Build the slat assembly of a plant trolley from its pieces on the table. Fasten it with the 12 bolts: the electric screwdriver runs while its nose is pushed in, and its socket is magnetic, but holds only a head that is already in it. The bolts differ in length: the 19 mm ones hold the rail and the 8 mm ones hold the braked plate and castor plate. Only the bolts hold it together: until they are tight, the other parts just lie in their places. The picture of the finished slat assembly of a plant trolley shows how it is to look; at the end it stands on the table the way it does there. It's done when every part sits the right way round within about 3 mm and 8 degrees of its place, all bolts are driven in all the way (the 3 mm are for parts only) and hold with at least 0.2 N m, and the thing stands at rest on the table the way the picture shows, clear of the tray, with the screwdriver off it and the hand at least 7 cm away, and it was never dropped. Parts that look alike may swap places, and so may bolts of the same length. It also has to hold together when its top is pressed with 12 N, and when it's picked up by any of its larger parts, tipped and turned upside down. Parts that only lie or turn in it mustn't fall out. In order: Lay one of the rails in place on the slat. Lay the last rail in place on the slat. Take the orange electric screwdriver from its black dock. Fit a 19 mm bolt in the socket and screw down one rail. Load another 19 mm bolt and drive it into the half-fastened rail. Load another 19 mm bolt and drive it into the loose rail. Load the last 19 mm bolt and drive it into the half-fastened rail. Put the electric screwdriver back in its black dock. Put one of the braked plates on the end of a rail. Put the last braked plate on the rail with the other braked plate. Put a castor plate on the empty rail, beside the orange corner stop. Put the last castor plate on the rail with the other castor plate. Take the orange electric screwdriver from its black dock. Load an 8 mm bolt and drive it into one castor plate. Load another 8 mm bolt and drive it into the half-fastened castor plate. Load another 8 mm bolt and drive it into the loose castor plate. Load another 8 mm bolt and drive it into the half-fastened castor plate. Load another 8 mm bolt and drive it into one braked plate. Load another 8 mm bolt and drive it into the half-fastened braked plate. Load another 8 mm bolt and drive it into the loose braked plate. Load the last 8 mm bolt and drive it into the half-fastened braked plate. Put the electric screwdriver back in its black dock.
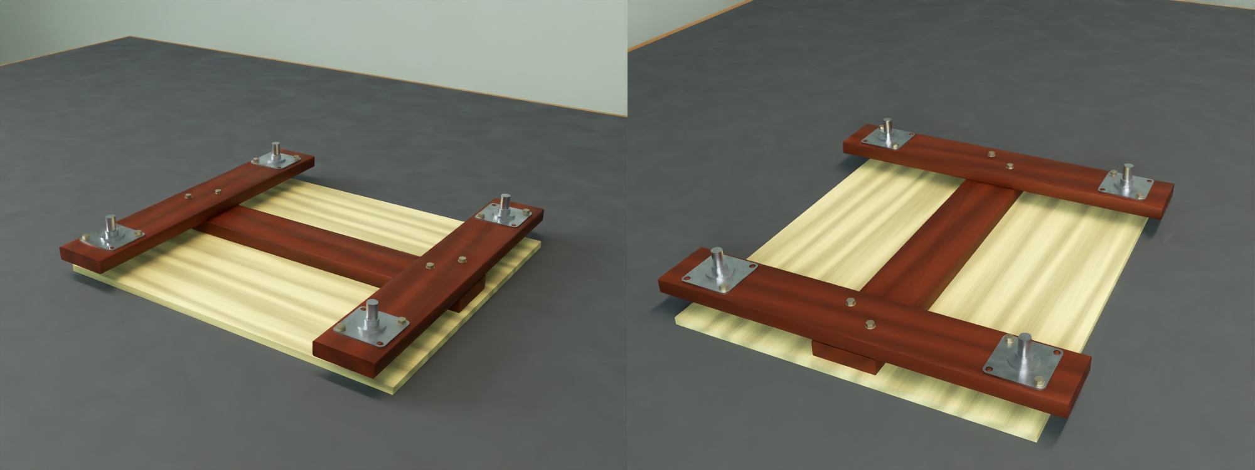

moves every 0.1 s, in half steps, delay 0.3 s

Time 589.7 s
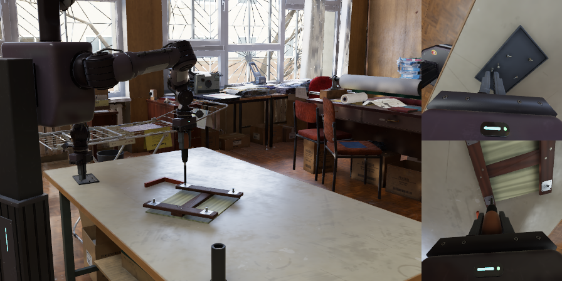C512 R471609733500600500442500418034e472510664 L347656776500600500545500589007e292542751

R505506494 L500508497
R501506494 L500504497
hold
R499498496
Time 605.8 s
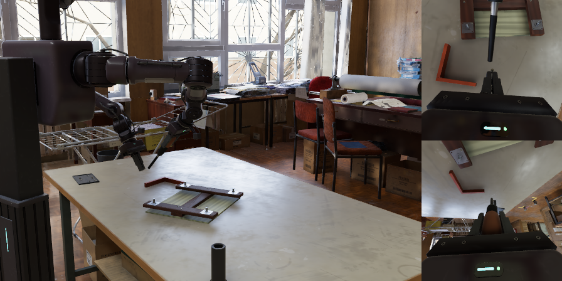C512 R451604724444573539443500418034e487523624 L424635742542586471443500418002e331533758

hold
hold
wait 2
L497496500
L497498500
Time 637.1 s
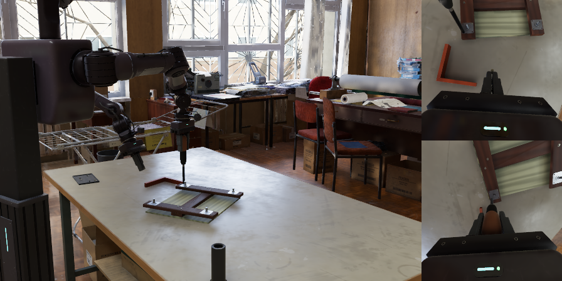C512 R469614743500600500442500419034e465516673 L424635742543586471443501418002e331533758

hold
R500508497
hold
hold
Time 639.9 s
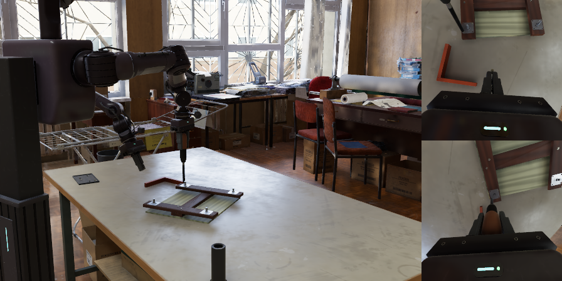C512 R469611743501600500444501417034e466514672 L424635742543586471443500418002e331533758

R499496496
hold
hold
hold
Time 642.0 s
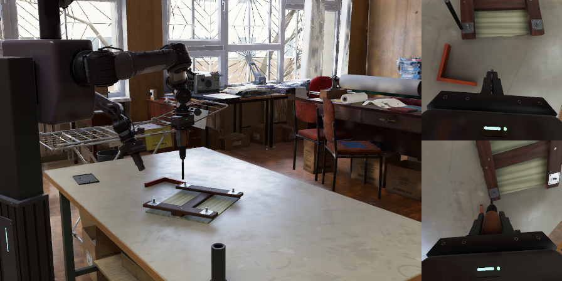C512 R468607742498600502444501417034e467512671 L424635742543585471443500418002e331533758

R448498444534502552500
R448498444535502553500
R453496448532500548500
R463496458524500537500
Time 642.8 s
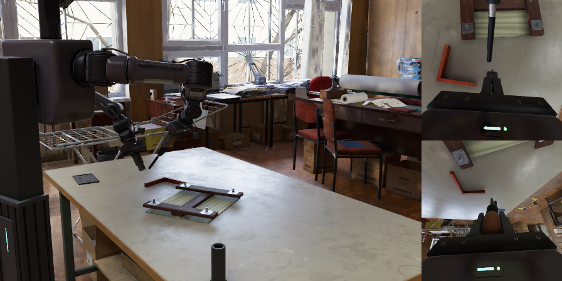C512 R452604724445574538443500418034e487524626 L424635741543586471443501418002e331533758

R496498498
hold
hold
hold
R497498500501500502500
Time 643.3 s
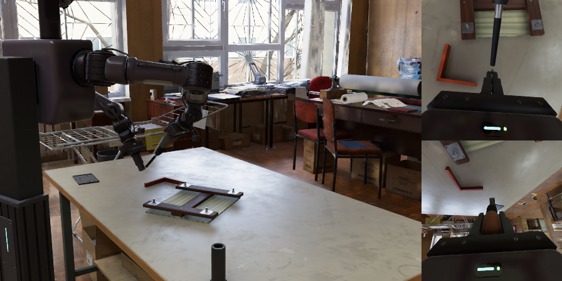C512 R450604723443571541443500418034e487526622 L424635742543586471443500418002e331533758

hold
R499496498
hold
hold
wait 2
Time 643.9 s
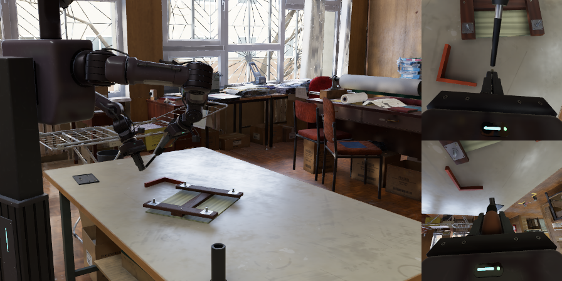C512 R450604723442571541443500418034e487526622 L424635742543586471443500418002e331533758

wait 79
L500496497
L505492494
L508488494e517490500
L504488495
L502492496
L502498496
hold
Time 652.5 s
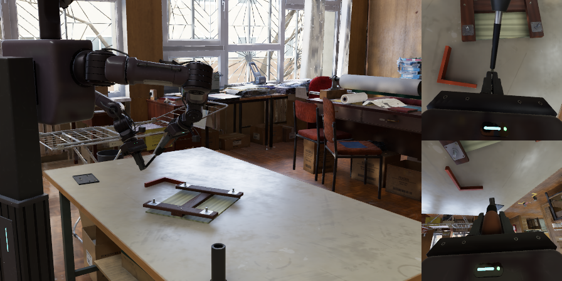C512 R450604723442571541443500418034e487526622 L425634741543586471443500418002e332532758

L500498500
L500496500
L497494500
L496494498500500500500
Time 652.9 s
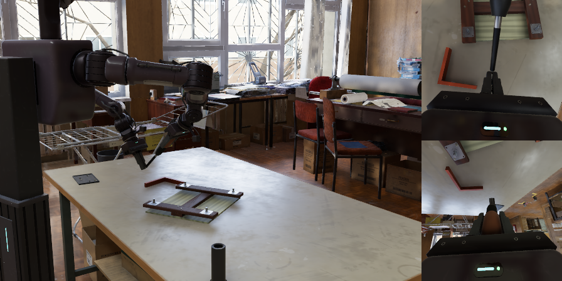C512 R451604723442571541443500418034e487526622 L426634740543586471443500418002e333531758

R496498498 L496494498
L497496495
L499498496
R497500500503496498500 L501500494
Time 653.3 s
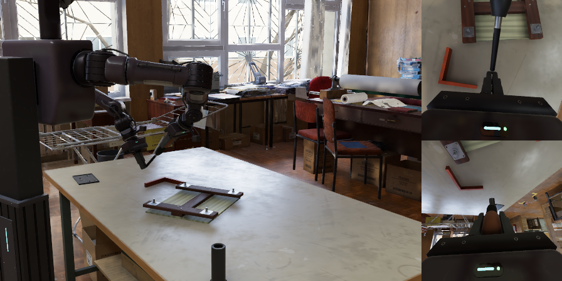C512 R450603723442570541443500418034e487526622 L426633741542586471443500418002e333531758

R496498501513486491500 L502498496
R496498501520476486500 L502496499
R496498501524474485500 L503494500
R494498499524472485500
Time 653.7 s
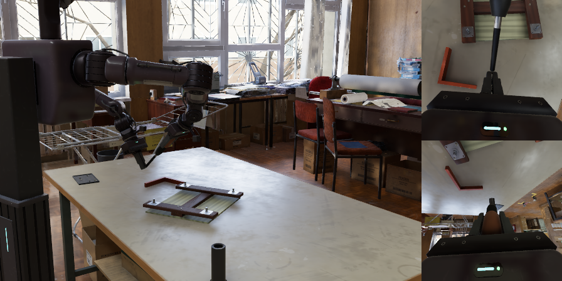C512 R451604723442570540444501417034e487526622 L426633740542586471443500418002e333531758

R494496499523472484500e500488514 L500492497
R493498500521472485500 L499492496e503502500
R494500499521472485500e501494512
R494500499523472484500
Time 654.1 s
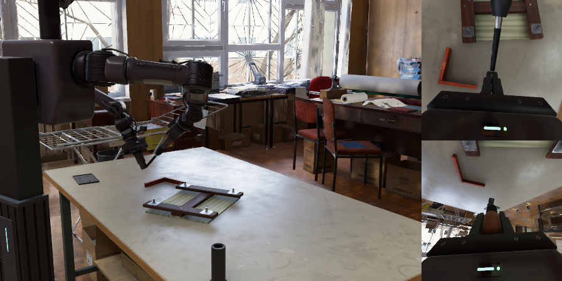C512 R451603723442571541462521410034e487525622 L426633740542586471443500418002e333531758

R494496499523472484500
R492498499523472484500
R493500497524472485500
R496498498522472487500
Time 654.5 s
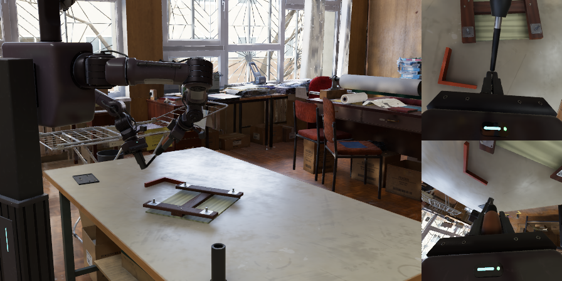C512 R451603723442571541485539409034e488523623 L426633740542586471443500418002e333532758

R494498499521472485500
R494498499523472484500
R494500499522472487500
R494498499522472487500
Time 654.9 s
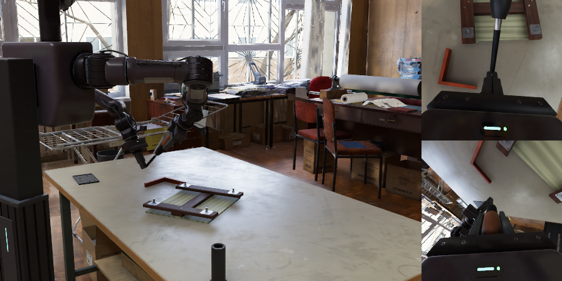C512 R451603723442570541509555417034e488522623 L426633740542586471443500418001e333532758

R494498499523472484500
R494498499523472484500e499488516
R497498500521472485500
R497500500515482490500
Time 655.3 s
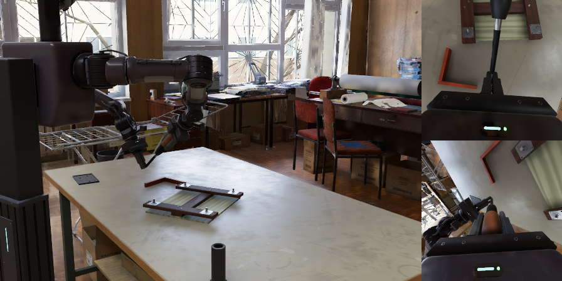C512 R451603723442570541532566432034e488520624 L426633740542586471443500418001e333532758

R495502496498502501500
R496498498489512508500
R494498499495506503500
R494498499503496498500 L497498500
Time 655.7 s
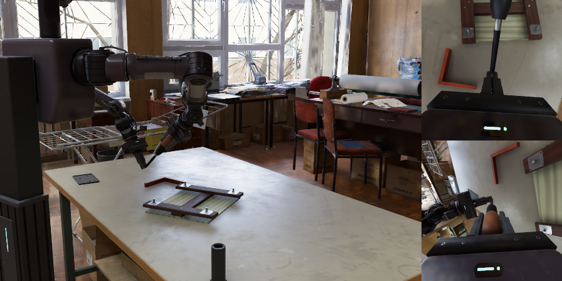C512 R451603723442571541550570449034e488518625 L426633740542586471443500418002e333531758

hold
hold
hold
hold
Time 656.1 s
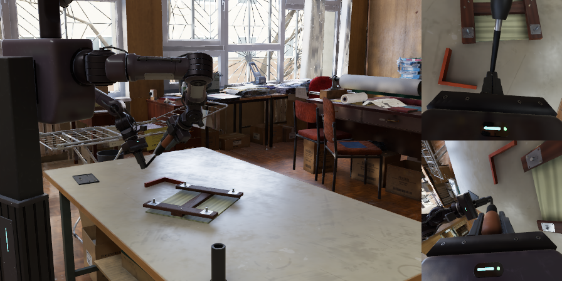C512 R450603723442571541546570445034e488519624 L426633740542586471443500418002e333531758

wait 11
L499498498500500500514
hold
hold
hold
hold
hold
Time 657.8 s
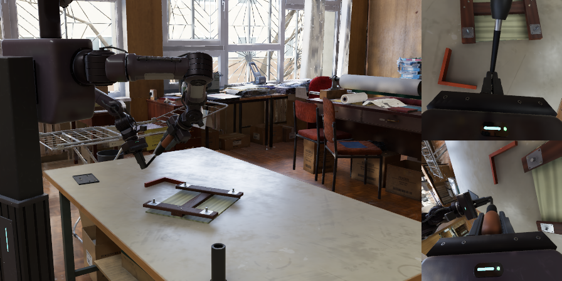C512 R450603723442571541547570446034e488519624 L426633740542586471443500418002e333531758

hold
hold
hold
hold
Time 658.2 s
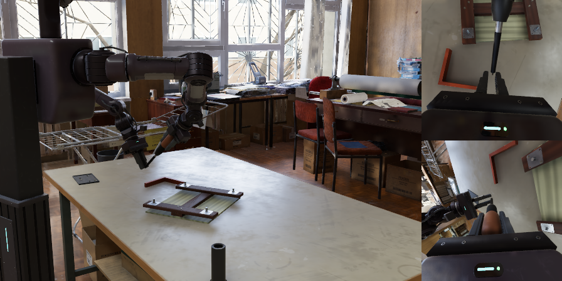C512 R450604723442571541547570446034e488519625 L426633740542586471443500418016e334531758

hold
hold
hold
hold
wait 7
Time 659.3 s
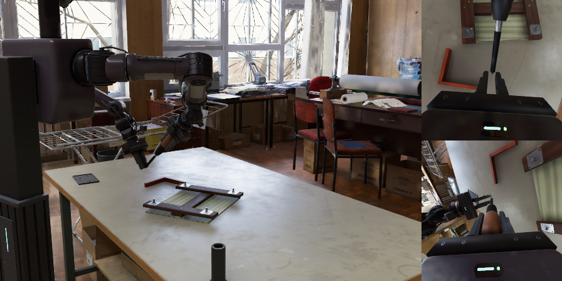C512 R450604723442571541547570446034e487519625 L426633740542586471443500418016e333531758

hold
hold
hold
hold
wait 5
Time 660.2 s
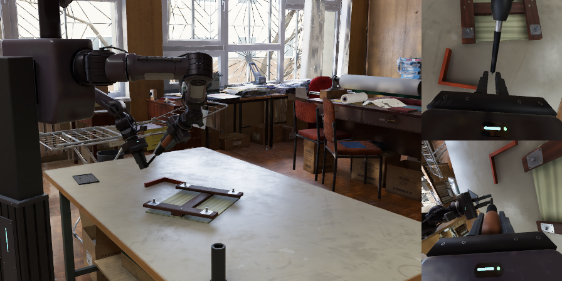C512 R450604723442571541547570446034e487519625 L426633740542586471443500418016e333531758

hold
hold
hold
hold
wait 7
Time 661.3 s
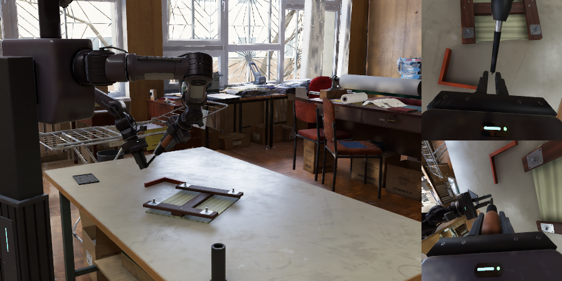C512 R450604723442571541547570446034e488519625 L426633740542586471443500418016e333531758

hold
hold
hold
hold
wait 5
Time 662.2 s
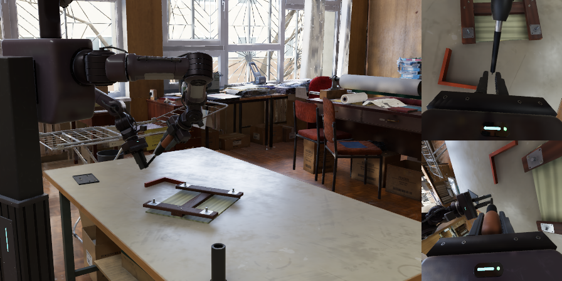C512 R450604723442571541547570446034e488519625 L426633740542586471443500418016e333531758

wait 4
R499496498
R509496499494504499500 L492498503
R524496495489510498500 L486496508
R542496490479520498500 L473496514497492502500
R563498485470530496500 L462500519491480509493
R578500482465536496500 L454504525486464515500
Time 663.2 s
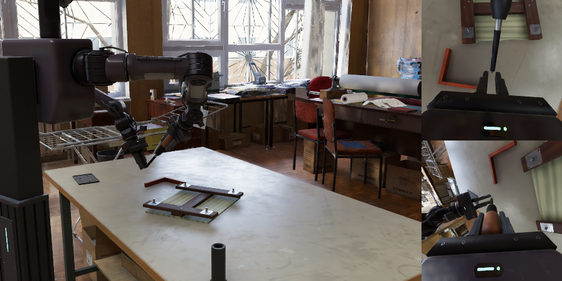C512 R451604723442571540547569445034e487518625 L426633740542586471443500418016e333530758

R587500480459542495500 L449506529481448521500
R591498480458546493500 L448508530475434527500
R594496480461548491500 L448510530472426530500
R594496480466548490500e493480539 L449510529475424530500
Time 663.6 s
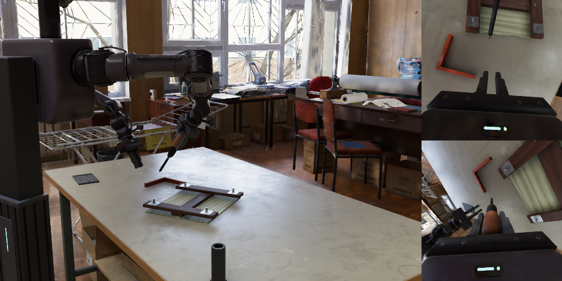C512 R465604720453581535534553422034e487516625 L419633745541587472457491410016e327530759

R594494480468550486500 L448512527475422530500
R595496479470552485500 L451512528476422529500
R595496479471552484500 L449512529478422528500
R595494479473552483500 L451510528480420527500
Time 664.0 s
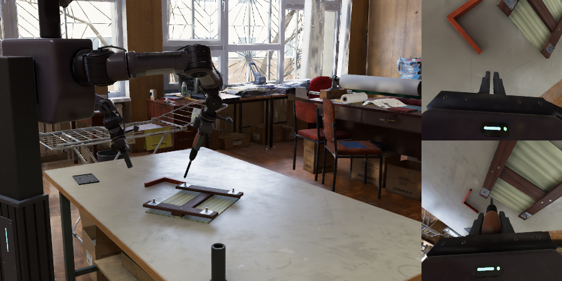C512 R486604716469592523504525403034e487512631 L407635752536590475514469406007e318533758

R591494479477550482500 L449510529481420526500
R576502483483542483500 L449510529482420523500
R556510485487532485500 L449512524482418523500
R534518488490522490500 L450512526483418524500
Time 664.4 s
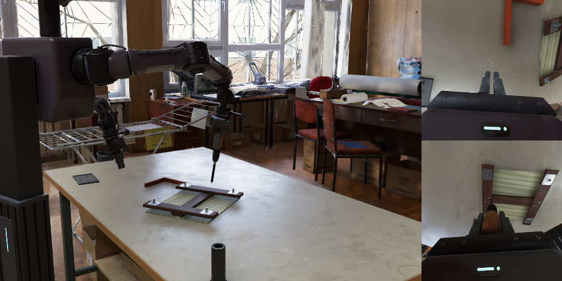C512 R508603711487599510466505406034e484510641 L397638758530593480571464439007e312536757

R517522493495512493500 L451512528486418522500e489508498
R505520494 L449512529488416521500
R498510497 L448508527487416519500
R496500498 L448508527488416518500
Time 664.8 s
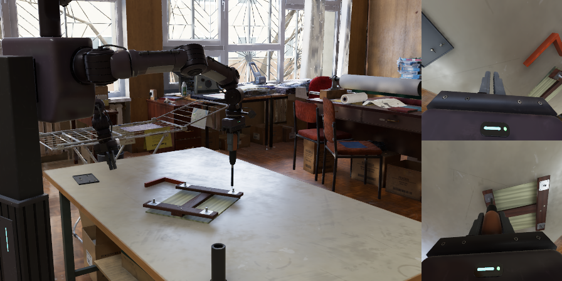C512 R522606709499600501443500418034e482513649 L386641765524596483597475499007e306538755

L449512529489416520500
L450510530491416519500
L449510529494416516500
L448510527496416515500e492504496
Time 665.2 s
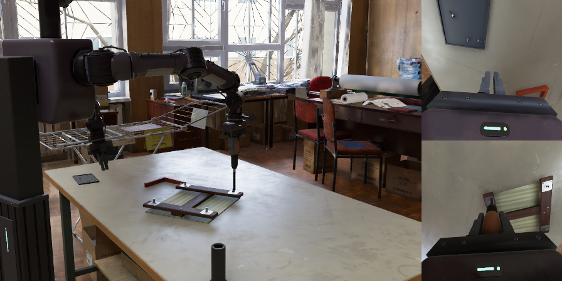C512 R523609709500600500442500419034e481515650 L374644771519598488579492560007e301540754

L448508527496414515500
L449506529496414512500
L448508527496414512500
L451510528499414513500
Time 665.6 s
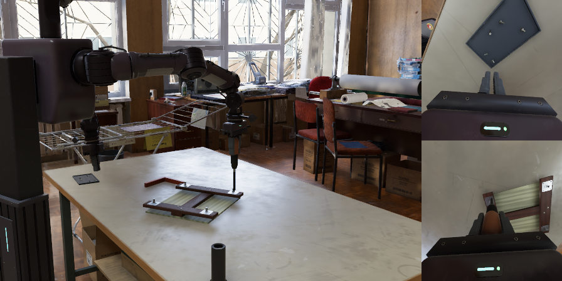C512 R523609709500600500442500419034e481515650 L363646778512599493526504596007e297541752

L454510525501416512500
L457512523503424508500
L461516521503434508500
L470522514502452506500
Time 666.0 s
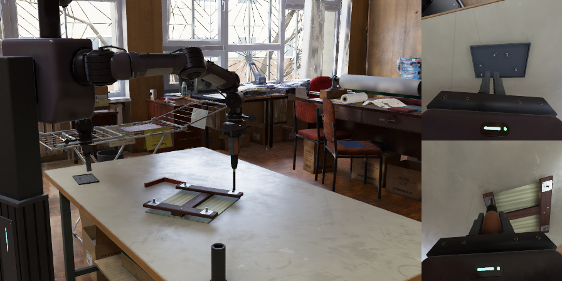C512 R523609709500600500442500419034e481515650 L352649785506600496460506591007e294543750

L484524509502470503500
L492520503501486502500
R498498497 L497512500e513502505
Re493500515
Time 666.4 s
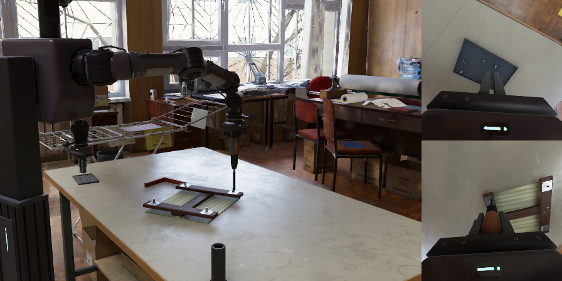C512 R523609709500600500442500419034e481515650 L344653790501600500420501561007e294546749

Le507502503
Re495502513
Le506506501
Re493500515
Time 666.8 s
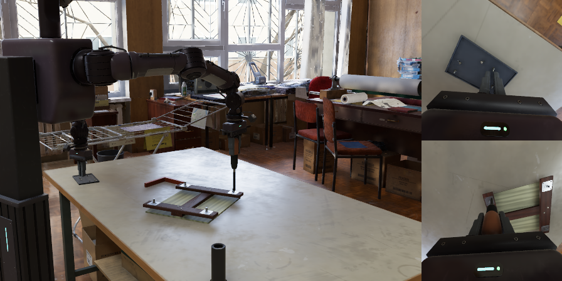C512 R523609709500600500442500419034e481515650 L343656791500600500417500555007e295546749

Le504508502
Re494498512
hold
hold
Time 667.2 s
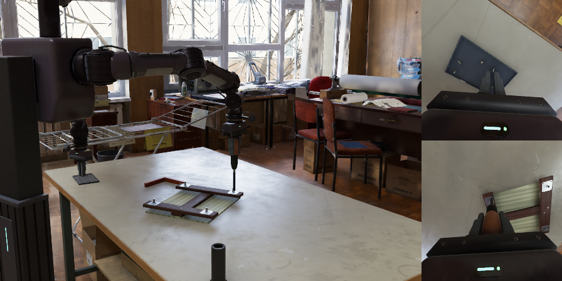C512 R522610708500600500442500419034e481515650 L343656790500600500417500555007e296546749

hold
hold
hold
hold
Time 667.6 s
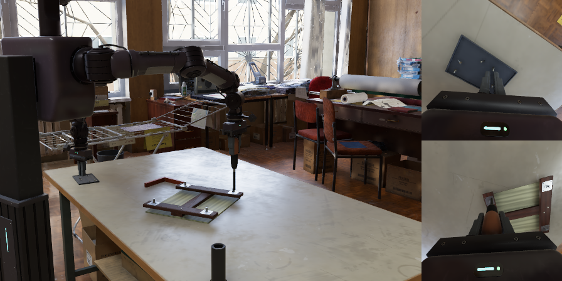C512 R523609709500600500442500419034e481514651 L343656790500600500417500556007e296546749

hold
hold
hold
hold
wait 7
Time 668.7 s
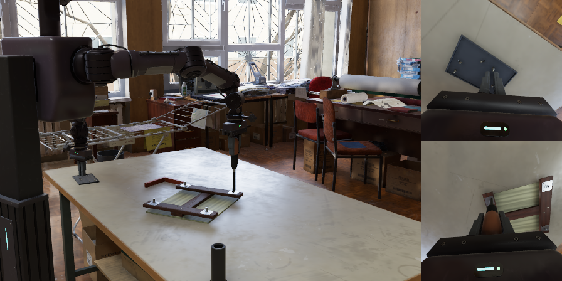C512 R523609709500600500442500419034e481514651 L343656791500600500417500556007e296546749

hold
hold
hold
hold
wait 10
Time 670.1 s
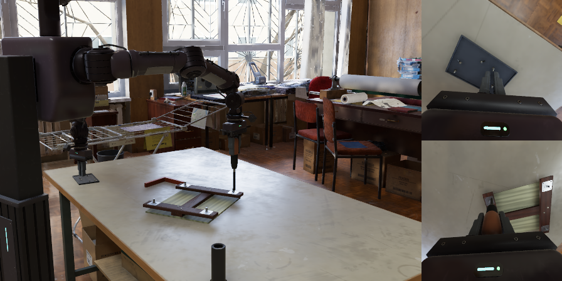C512 R523610709500600500442500419034e481514651 L343656791500600500417500556007e296546749

hold
hold
hold
hold
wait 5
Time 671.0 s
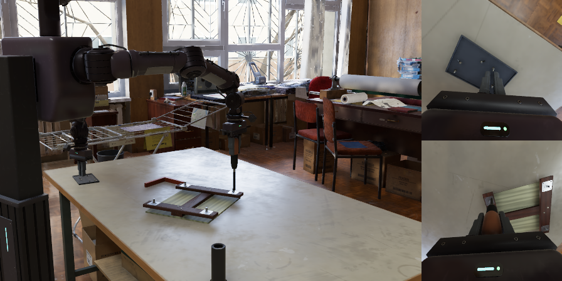C512 R523609709500600500442500419034e481514651 L343656791500600500417500556007e296546749

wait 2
R499498496 L499504498500498500500
R503500493 L496510498500496500500
R503502493 L496510498502496499500
R501502494 L496510501
R499502496 L497506500
R498500494 L498502497
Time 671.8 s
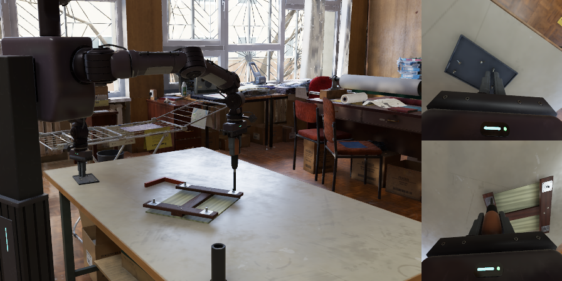C512 R523610708500600500442500419034e481515651 L343657790500600500416500554007e296547749

R498498494
R501498494
hold
R499498498
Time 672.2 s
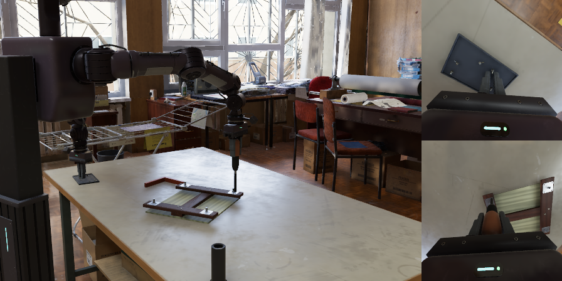C512 R524611708500600500442500419034e481515651 L343659791500600500416500554007e296547748

R496498501
R492498499
R492498496
R495498493
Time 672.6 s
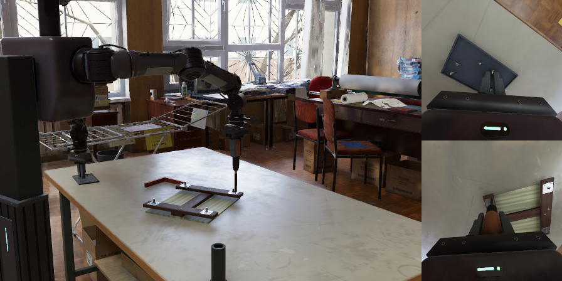C512 R524611708500600500442500419034e481516651 L343659791500600501416500554007e296547748

R500498493
R503498493
R502498496
R500498500
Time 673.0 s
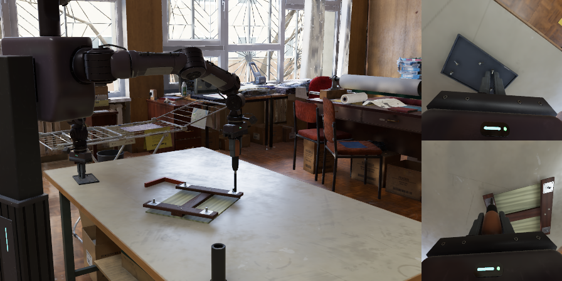C512 R524611708501600500442501419034e481515650 L343659791500600501416500554007e296547748

R496498501
R493498500
R492498496
R494498492
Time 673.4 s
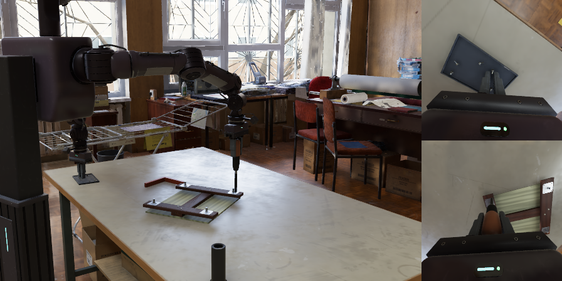C512 R524611708500600500442500419034e480516652 L343659791500600500416500554007e296547748

R499498491
R503498493
R503498498
R501498502
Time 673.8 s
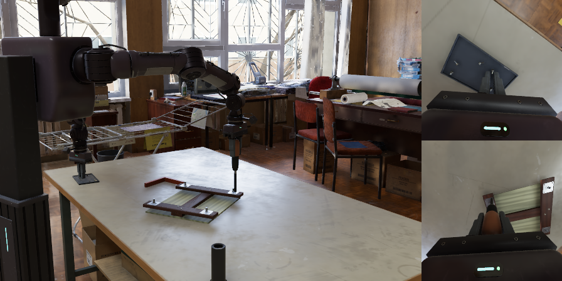C512 R523611708501600500442501419034e481515650 L343659791500600500416500554007e296547748

R497496502
R493496500
R492496496
R494496492
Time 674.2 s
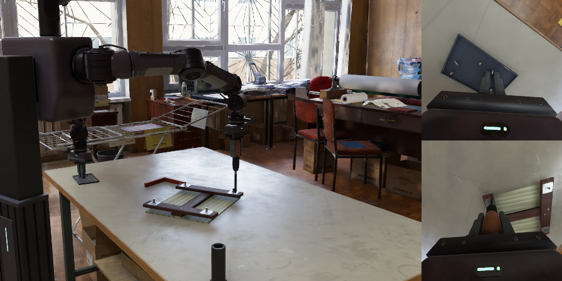C512 R524612708499600500442500419034e480516652 L343659791500600500416500554007e296547748

R498498494
R500498497
hold
hold
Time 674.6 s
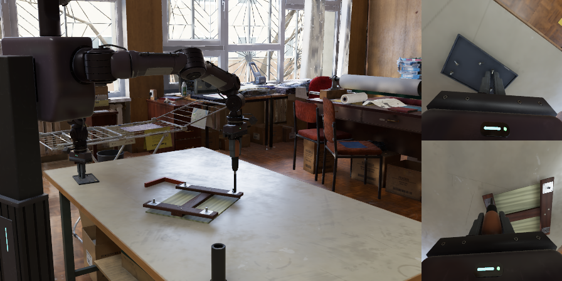C512 R523612708501600500442500419034e481516650 L343659791500600500416500554007e296547748

hold
hold
hold
hold
